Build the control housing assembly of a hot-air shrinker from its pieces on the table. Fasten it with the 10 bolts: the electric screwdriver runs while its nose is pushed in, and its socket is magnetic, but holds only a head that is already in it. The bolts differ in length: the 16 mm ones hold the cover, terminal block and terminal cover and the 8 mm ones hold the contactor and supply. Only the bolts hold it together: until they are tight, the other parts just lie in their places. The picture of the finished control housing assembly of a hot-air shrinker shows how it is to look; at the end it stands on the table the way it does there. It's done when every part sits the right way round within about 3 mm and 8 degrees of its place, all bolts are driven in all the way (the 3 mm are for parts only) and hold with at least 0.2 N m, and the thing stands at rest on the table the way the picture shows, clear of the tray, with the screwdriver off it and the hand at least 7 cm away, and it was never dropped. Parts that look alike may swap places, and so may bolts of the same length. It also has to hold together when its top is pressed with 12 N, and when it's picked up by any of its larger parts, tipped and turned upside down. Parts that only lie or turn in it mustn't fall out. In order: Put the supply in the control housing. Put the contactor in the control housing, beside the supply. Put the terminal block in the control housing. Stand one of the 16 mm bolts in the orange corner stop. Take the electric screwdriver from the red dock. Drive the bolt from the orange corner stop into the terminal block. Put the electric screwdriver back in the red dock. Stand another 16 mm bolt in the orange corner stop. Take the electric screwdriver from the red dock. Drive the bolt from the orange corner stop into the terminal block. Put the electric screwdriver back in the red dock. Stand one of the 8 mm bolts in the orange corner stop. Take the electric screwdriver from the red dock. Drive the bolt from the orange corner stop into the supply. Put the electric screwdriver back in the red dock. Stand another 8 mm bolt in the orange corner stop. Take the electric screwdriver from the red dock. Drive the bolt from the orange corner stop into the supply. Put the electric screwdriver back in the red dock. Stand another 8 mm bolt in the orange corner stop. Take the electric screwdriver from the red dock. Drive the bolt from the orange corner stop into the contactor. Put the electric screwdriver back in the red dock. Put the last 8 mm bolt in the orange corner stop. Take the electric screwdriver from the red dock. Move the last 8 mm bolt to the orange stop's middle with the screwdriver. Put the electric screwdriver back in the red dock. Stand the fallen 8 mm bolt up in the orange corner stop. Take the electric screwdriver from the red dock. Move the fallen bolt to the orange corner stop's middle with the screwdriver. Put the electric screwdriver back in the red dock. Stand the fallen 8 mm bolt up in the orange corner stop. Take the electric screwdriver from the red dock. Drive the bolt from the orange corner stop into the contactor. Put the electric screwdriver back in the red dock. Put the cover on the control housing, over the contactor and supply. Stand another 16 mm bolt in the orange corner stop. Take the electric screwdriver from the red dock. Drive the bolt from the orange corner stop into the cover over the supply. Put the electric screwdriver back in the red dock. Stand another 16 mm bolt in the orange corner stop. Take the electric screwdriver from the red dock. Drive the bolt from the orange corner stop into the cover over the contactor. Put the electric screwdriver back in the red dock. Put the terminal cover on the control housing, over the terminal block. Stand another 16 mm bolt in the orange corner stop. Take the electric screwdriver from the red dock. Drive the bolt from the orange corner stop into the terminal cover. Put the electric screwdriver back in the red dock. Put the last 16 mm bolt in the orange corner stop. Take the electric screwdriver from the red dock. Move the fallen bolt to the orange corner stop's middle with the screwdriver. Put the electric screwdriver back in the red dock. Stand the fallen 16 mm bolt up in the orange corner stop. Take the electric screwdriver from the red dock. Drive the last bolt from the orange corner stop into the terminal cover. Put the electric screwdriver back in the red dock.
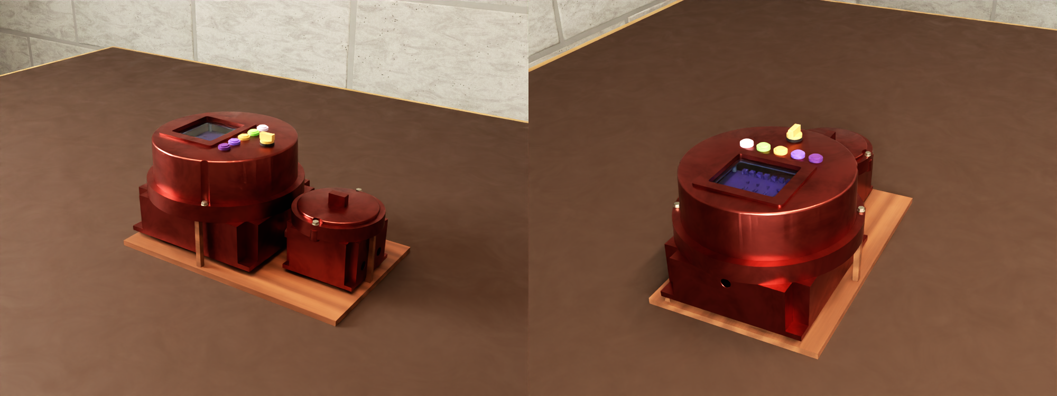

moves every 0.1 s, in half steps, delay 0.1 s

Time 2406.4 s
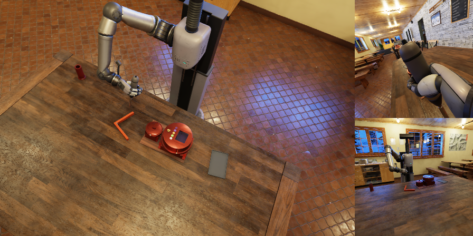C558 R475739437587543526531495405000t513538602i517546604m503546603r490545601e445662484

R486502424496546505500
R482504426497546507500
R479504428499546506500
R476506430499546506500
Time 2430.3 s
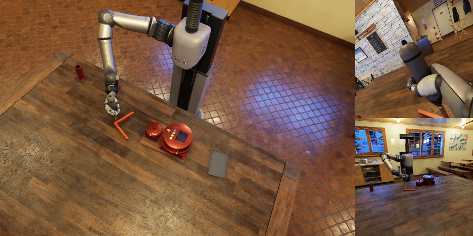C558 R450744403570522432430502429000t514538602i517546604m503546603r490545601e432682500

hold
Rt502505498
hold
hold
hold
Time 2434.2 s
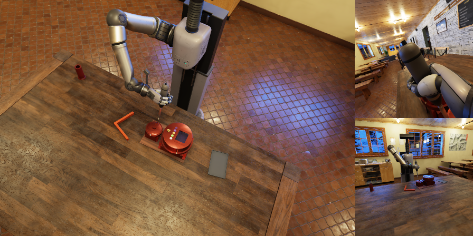C558 R514730420588536529537486408000t513538602i517546604m503546603r490545601e449663473

R500522496
hold
hold
hold
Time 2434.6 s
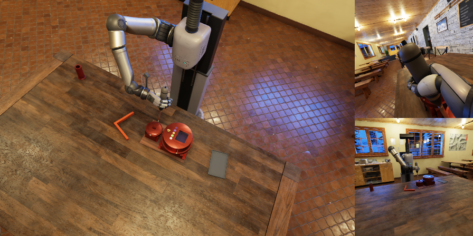C558 R514734419588536530537485408000t513538602i517546604m503546603r490545601e449667470

hold
R501498502498500501500
hold
hold
R503496501
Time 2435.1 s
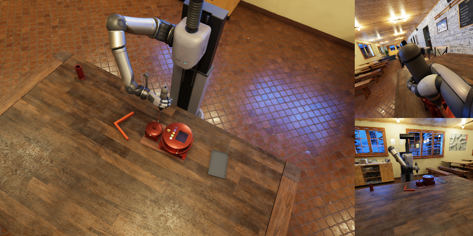C558 R514734419588537529537485408000t513538602i517546604m503546603r490545601e449667470

hold
hold
hold
hold
hold
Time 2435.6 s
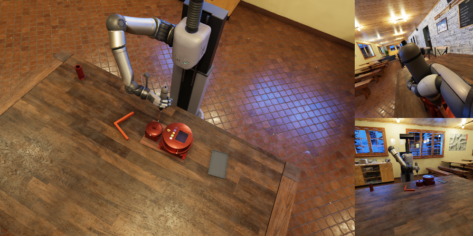C558 R514734419588536529537485408000t513538602i517546604m503546603r490545601e449667470

hold
hold
hold
hold
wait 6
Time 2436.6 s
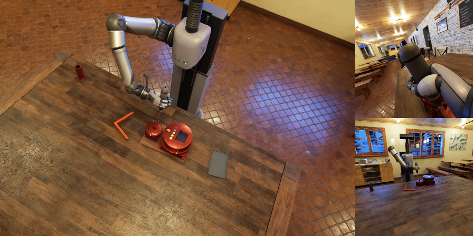C558 R514734419588536529537485408000t513538602i517546604m503546603r490545601e449667470

hold
Rt504506498
hold
hold
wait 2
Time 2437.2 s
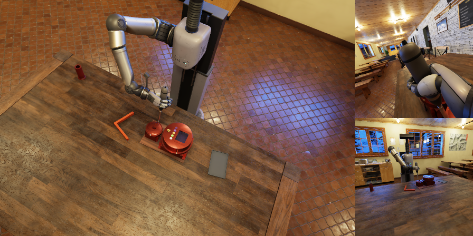C558 R514734419588536529537485408000t514538602i517546604m503546603r490545601e449667470

Rt503506498
hold
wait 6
R500502500
R496508500
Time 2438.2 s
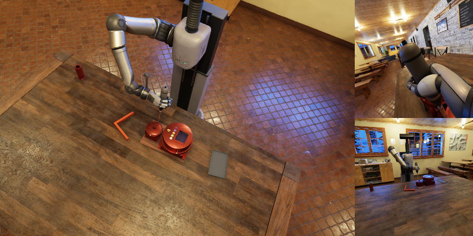C558 R514734419588537529537485408000t514538602i517546604m503546603r490545601e449667470

R494510501498498501500
hold
R500500500498500501500
hold
